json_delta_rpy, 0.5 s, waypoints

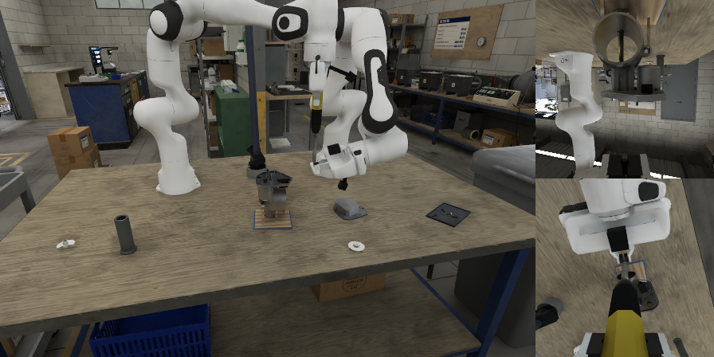R 434 110 1175, 0 1 -100, 91 -42 0, 30. L 438 123 963, -25 -93 -28, 97 -26 0, 4. Camera 1310 -239 1325, -89 20 -40, 22 98 -1

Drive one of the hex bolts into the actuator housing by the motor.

{"right": {"position": {"x": -0.2, "y": -0.4, "z": -4.1}, "rotation": {"roll": 0.0, "pitch": 0.1, "yaw": 0.0}, "grip": 0.00}, "left": {"position": {"x": 0.5, "y": -2.6, "z": -3.5}, "rotation": {"roll": -14.9, "pitch": 3.7, "yaw": -0.6}, "grip": 0.07}}
